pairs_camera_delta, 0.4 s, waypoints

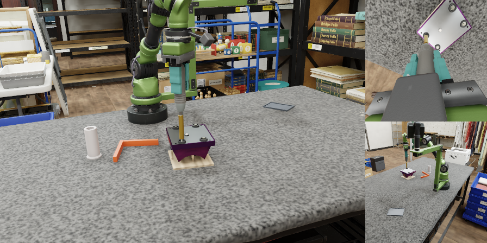R -7 -92 916, 2 94 35, 44 -33 84, 31. Camera 467, -4 -94 -34

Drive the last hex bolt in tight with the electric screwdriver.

position x=+0 y=+1 z=+0 rotation rx=+0.0 ry=+0.0 rz=+0.1 grip=-31
